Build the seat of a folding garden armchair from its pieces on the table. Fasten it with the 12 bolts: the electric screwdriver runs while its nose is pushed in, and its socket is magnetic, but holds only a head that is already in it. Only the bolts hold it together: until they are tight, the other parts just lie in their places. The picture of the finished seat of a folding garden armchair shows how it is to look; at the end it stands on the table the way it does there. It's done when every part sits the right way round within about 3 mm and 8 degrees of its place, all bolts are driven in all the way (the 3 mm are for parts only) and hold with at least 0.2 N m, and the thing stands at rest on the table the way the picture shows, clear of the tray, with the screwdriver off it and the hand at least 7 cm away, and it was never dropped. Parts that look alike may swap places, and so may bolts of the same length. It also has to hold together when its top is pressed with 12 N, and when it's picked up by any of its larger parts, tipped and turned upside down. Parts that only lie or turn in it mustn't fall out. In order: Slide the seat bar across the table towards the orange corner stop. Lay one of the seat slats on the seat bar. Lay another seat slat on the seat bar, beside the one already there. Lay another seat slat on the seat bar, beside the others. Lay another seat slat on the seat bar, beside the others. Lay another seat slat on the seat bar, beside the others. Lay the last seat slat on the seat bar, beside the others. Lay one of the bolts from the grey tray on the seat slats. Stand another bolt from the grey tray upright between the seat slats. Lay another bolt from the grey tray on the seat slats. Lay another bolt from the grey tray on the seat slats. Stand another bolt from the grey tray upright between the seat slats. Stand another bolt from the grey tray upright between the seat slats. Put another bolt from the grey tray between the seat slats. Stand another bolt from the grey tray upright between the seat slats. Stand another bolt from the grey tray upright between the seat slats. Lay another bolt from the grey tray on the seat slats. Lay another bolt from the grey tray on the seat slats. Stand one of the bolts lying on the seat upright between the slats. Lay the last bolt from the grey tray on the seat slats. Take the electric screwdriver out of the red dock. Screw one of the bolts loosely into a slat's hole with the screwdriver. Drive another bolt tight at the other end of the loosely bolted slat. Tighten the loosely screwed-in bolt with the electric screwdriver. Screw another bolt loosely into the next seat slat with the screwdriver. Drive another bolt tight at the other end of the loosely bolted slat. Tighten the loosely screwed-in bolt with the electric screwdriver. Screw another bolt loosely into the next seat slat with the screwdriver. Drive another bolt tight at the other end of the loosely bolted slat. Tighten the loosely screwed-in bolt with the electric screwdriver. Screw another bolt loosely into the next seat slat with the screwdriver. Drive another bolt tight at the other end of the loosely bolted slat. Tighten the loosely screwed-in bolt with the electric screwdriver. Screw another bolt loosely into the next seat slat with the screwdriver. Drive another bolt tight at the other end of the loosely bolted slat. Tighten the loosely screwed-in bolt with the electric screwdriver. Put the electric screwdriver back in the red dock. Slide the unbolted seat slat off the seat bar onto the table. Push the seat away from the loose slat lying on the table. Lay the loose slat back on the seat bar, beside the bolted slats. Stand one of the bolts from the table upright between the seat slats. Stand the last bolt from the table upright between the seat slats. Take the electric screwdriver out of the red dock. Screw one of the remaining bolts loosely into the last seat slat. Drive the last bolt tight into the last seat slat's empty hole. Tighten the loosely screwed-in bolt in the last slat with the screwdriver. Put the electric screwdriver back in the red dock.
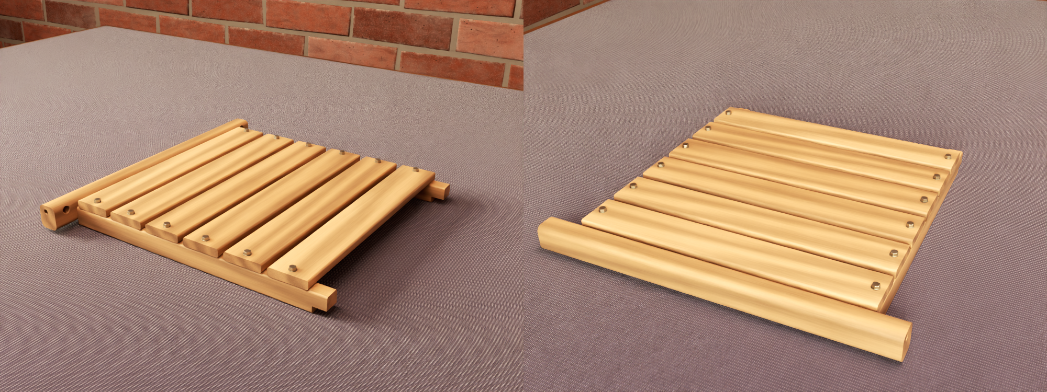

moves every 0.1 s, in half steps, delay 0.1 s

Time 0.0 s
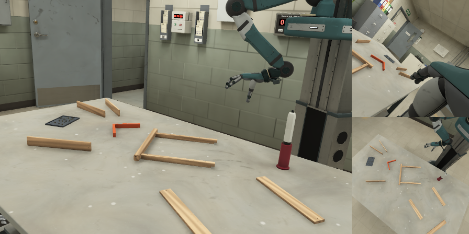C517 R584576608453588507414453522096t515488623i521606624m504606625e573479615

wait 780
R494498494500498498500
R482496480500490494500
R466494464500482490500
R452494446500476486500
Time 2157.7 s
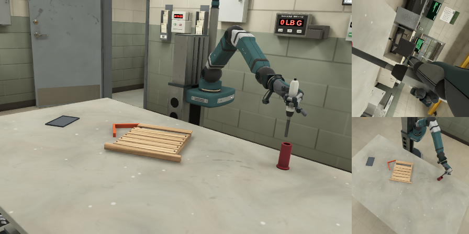C517 R608566505463533413590489458000t565596579i522532568m504534559e580512640

R504524492
R502520498
R502514500
R502512500
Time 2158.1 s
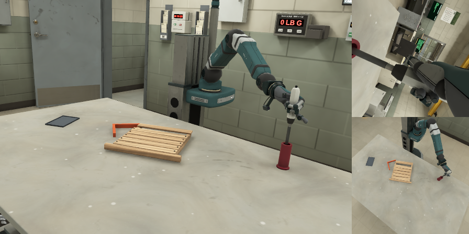C517 R608570504463533413590489458000t565596579i522532568m504534559e580515638

hold
R500502500
hold
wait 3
R502508500
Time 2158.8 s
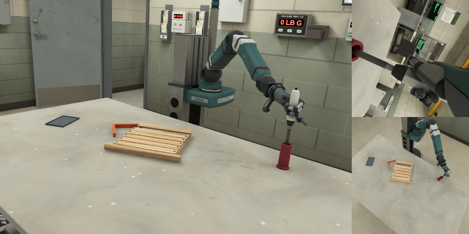C517 R608572503463533413590489458000t565596579i522532568m504534559e580516637

R502526500
R502542500
R500548500
R498546500
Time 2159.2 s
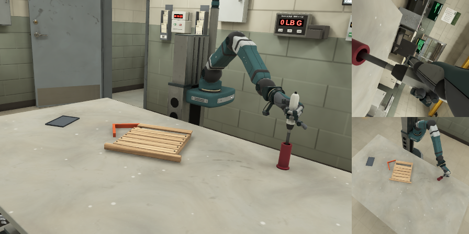C517 R609576503463533413590489458000t565596579i522532568m504534559e581518636

R498540500
R500534502
R500526504
R500522502
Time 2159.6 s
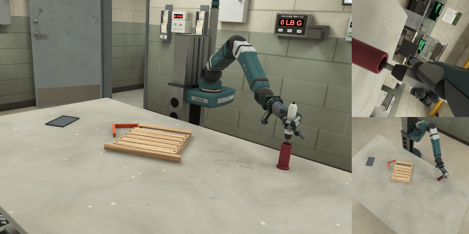C517 R608585503463533413590489458000t565596579i522532568m504534559e581522633

R500518502
R502516500
R502516500
R502512500
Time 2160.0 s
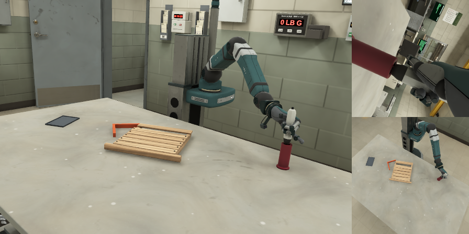C517 R608590503463533413590489458000t565596579i522532568m504534559e582525631

R500506500
hold
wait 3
R500498500500500500500i500501493m501504495
Ri500506502m501507507
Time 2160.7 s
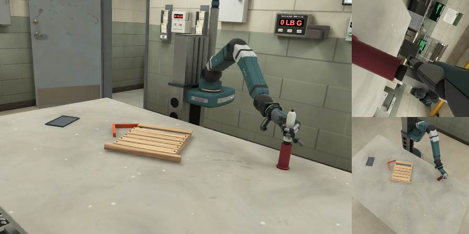C517 R608591503463533413590489458000t565596579i522532568m504534559e582525631

Ri501516511m501516521
Ri501522513m500521525
Ri501520509m500520519
Rt500500502i501516501m500514510
